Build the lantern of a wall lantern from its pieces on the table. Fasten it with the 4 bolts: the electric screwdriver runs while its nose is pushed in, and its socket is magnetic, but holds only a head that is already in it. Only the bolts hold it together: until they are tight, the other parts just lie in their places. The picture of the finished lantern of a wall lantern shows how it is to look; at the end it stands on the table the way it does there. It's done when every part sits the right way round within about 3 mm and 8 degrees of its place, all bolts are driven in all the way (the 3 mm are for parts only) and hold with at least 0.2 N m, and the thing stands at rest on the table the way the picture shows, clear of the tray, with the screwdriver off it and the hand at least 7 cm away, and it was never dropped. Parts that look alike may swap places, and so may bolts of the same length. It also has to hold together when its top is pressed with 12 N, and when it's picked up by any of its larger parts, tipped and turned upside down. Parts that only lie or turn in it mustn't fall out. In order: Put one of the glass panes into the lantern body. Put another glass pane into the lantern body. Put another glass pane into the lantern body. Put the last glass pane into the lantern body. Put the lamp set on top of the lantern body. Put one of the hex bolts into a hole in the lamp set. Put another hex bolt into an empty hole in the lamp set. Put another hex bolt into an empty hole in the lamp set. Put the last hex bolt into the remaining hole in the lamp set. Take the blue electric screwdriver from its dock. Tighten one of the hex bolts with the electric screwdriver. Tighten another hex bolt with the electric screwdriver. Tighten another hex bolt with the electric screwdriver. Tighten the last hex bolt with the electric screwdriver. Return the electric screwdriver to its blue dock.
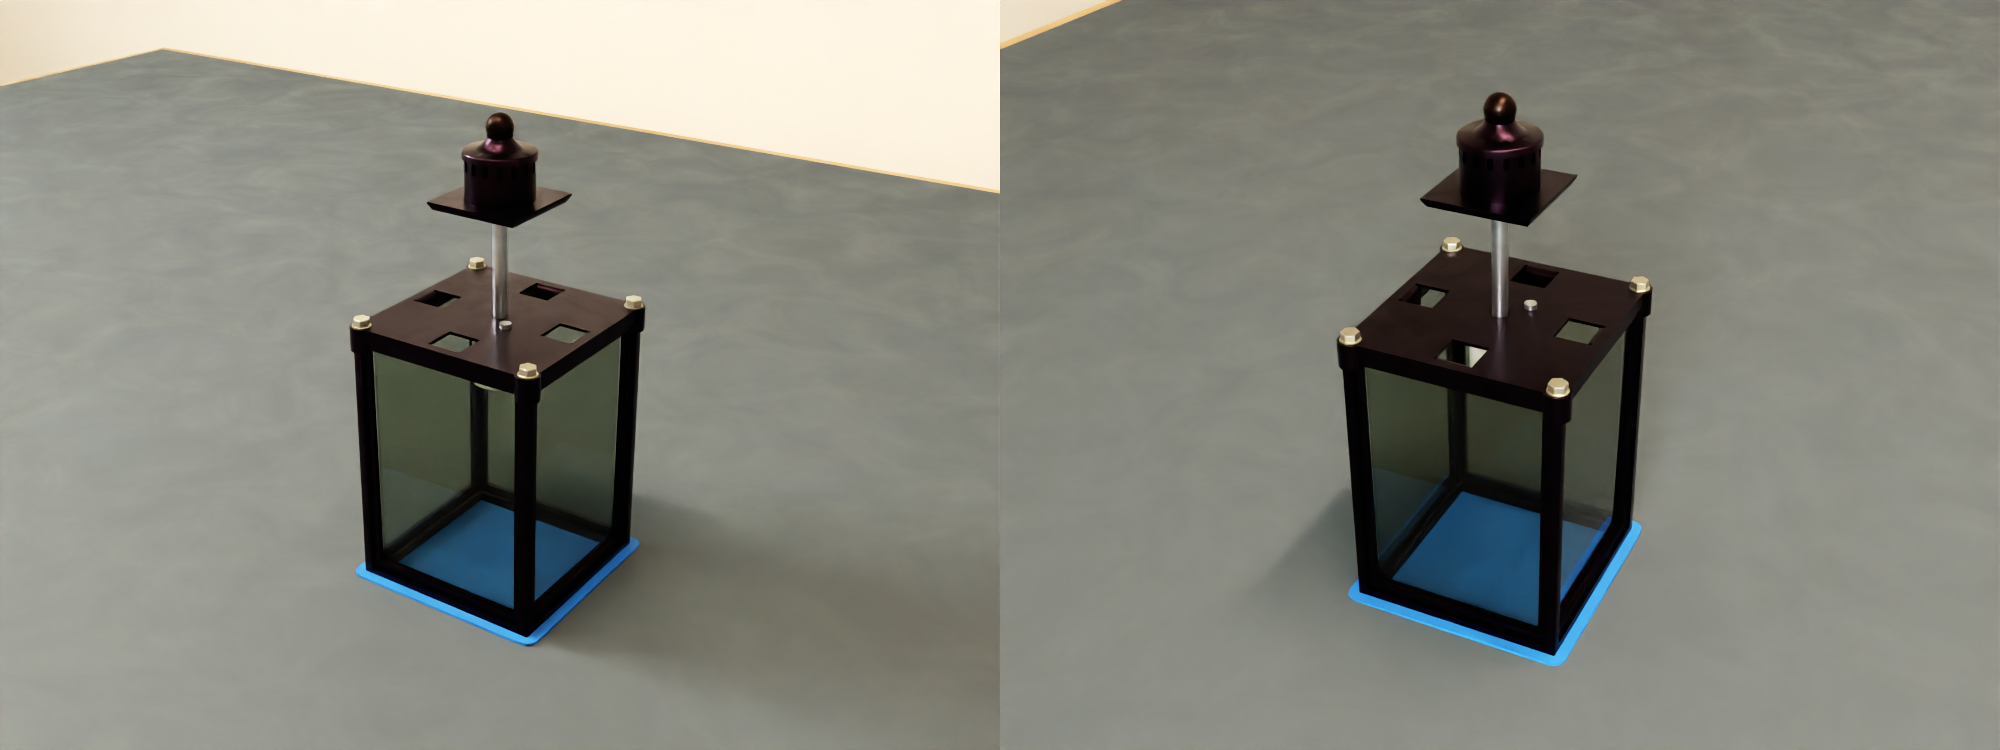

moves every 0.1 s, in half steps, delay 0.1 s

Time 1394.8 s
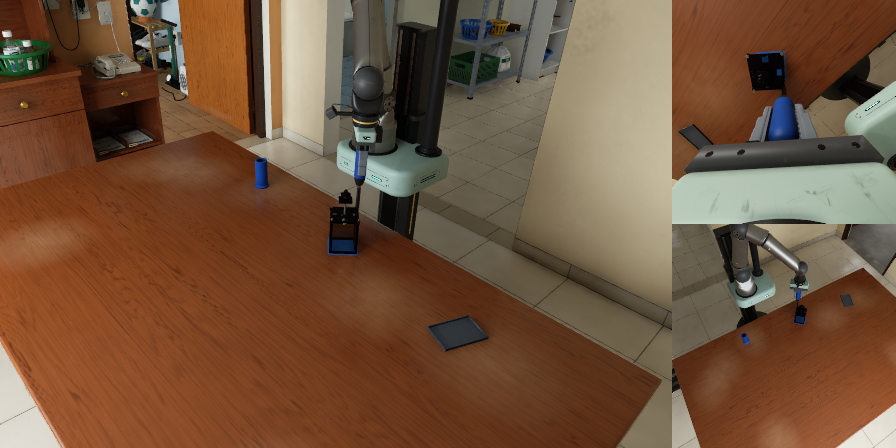C532 R528655570498600499497501600031e528549646

hold
hold
hold
hold
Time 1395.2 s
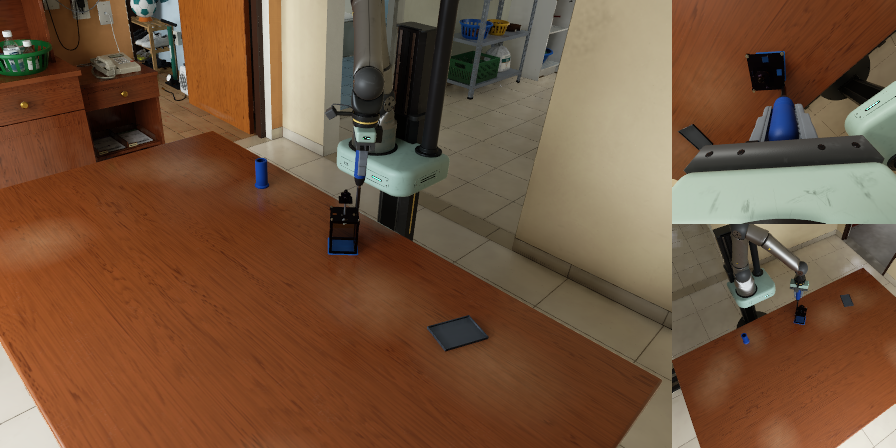C532 R528655570498600499497501600031e528549646

hold
hold
hold
hold
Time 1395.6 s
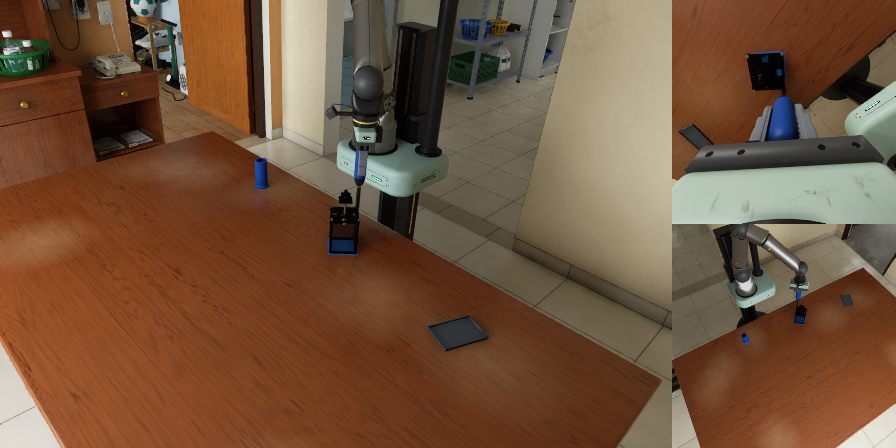C532 R528655570498600499497501600031e528549646

hold
hold
hold
hold
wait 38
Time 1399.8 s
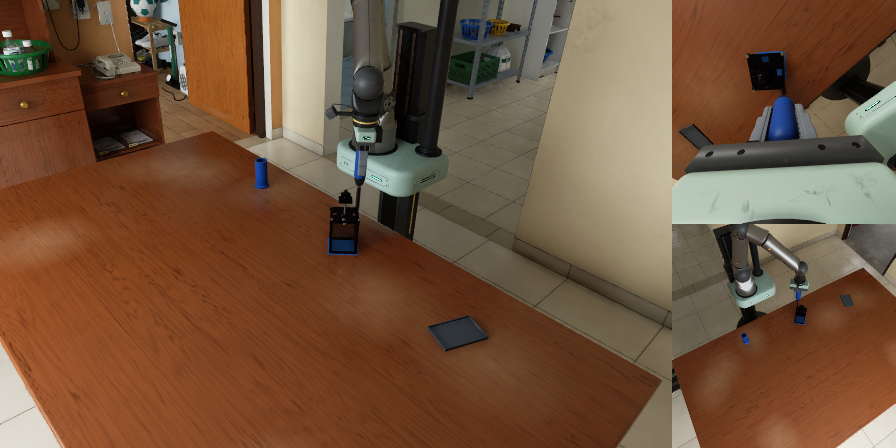C532 R528655570498600499497501600031e528549646

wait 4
R500508492508500500500
R498508479520500500500
R498510471529502500500
R500510469531502500500e466540417
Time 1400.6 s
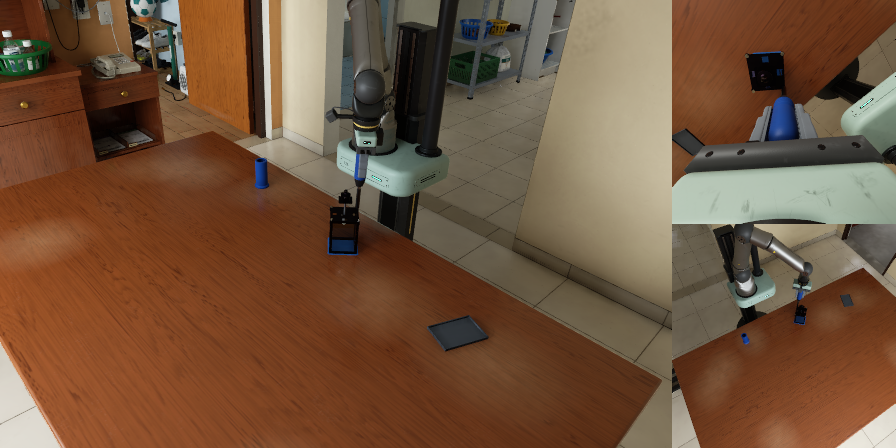C532 R528655566497599513497487599031e522554636

R500510469531500500500
R500510469531498500500
R500512471529500500500
R499512473527500499500
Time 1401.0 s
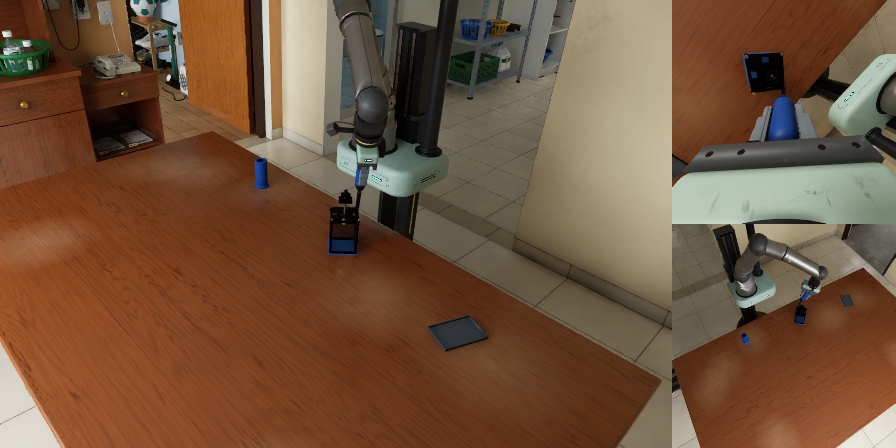C532 R528656559497593536497463593031e517564618

R498506481518500500500
R500498492
R499484504490500500500
R500474508476500499500
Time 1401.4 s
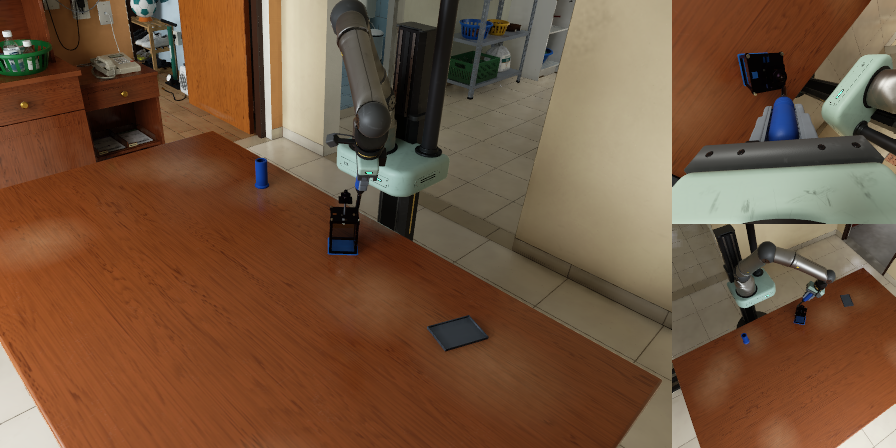C532 R528655557497592539497461592031e517567614

R503474505469500500500
R504480499467500499500
R506488489467502499500
R510492482468502497500
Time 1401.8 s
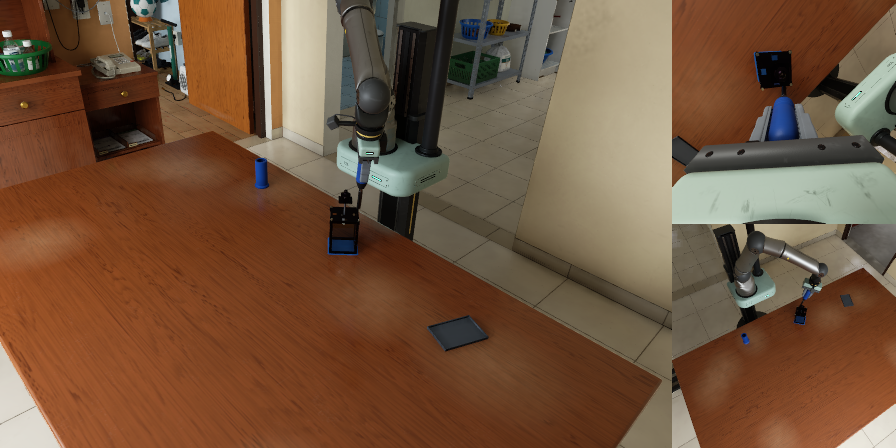C532 R529651557497598518497482598031e520558628

R511496478472500498500
R508496479476500499500
R507496487482500500500
hold
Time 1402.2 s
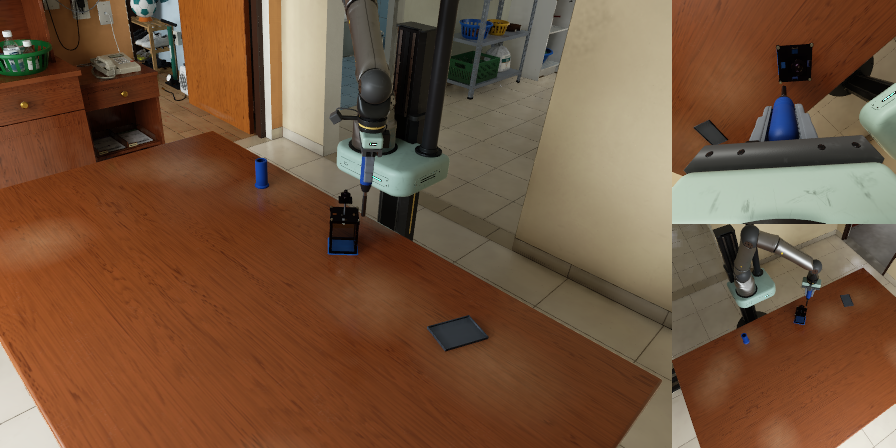C532 R531651553498600499497501600031e523554634

hold
hold
R500500500
hold
hold
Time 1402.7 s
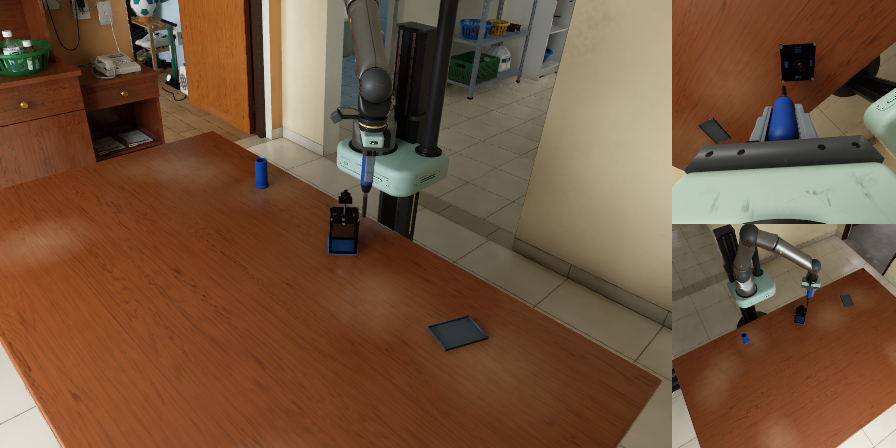C532 R531651553498600498497502600031e523554634

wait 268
R502500500500500502500
R508502502498500512500
R514504503496500520500
R517504506495500523500
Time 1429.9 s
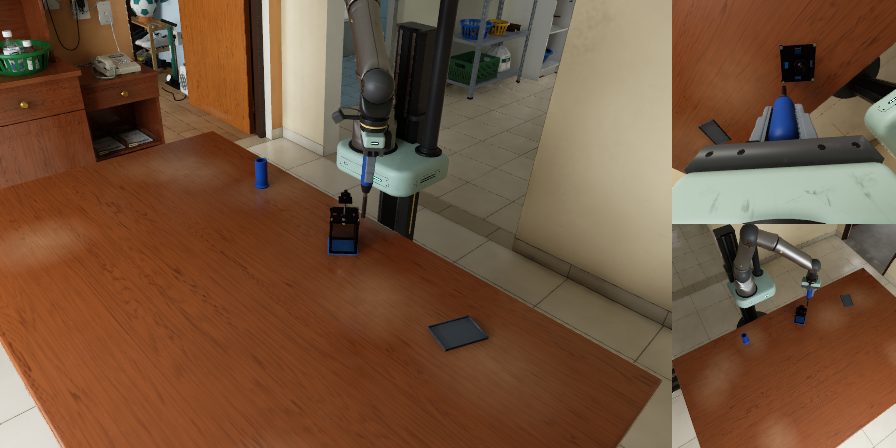C532 R532652553492600497497503600031e526554634

R515504505495500523500
R520504504495500523500
R520506504495500525500
R518506504495500525500
